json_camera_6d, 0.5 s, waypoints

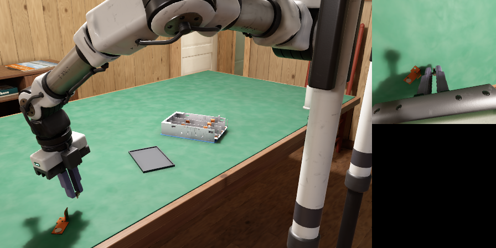R -253 148 777, 13 87 47, 55 -46 70, 11. Base. Camera 1224, 0 -94 -35
{"arm": {"position": [-0.253, 0.148, 0.777], "rotation": [-0.822, -0.170, 0.543, 0.554, -0.457, 0.696], "gripper": 0.011}, "base": [0.000, 0.000, 0.000]}

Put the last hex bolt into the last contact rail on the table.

{"arm": {"position": [-0.273, 0.159, 0.738], "rotation": [-0.954, -0.030, 0.299, 0.291, -0.337, 0.895], "gripper": 0.000}, "base": [0.000, 0.000, 0.000]}
